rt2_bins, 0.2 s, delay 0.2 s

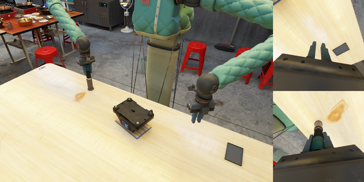R 515 -291 147, 0 0 -100, 94 -35 0, 32. L 617 496 181, 0 0 -100, -63 78 0, 18. Camera 1282 542 797, -70 -40 -60, -50 86 2

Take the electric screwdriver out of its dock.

0 128 127 149 128 128 128 254 128 128 128 128 128 128 214
